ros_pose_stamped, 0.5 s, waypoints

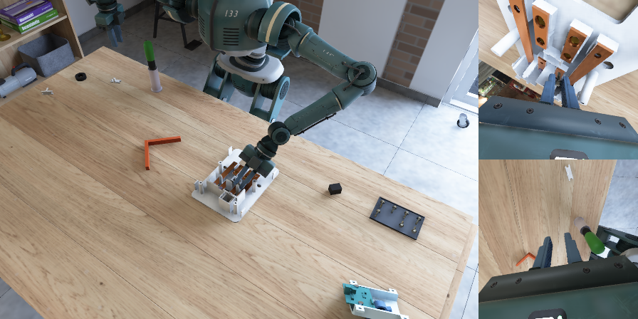R 329 -310 266, -1 1 -100, -97 -26 1, 24. L 469 338 42, 65 -25 -71, 0 94 -34, 13. Base. Camera 1104 778 1027, -55 -38 -75, -57 82 0
right_pose: {position: {x: 0.3288, y: -0.3102, z: 0.2664}, orientation: {x: -0.793, y: 0.610, z: 0.005, w: 0.001}}
right_gripper: {position: 0.0242}
left_pose: {position: {x: 0.4688, y: 0.3384, z: 0.0425}, orientation: {x: -0.061, y: 0.923, z: -0.160, w: 0.344}}
left_gripper: {position: 0.0135}
base: {forward: 0.0000, left: 0.0000, turn_left: 0.000}

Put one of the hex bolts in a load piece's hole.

right_pose: {position: {x: 0.3289, y: -0.3102, z: 0.2663}, orientation: {x: -0.792, y: 0.610, z: 0.005, w: 0.001}}
left_pose: {position: {x: 0.4689, y: 0.3316, z: 0.0429}, orientation: {x: -0.009, y: 0.937, z: -0.021, w: 0.348}}
left_gripper: {position: 0.0002}
base: {forward: 0.0000, left: -0.0001, turn_left: 0.000}
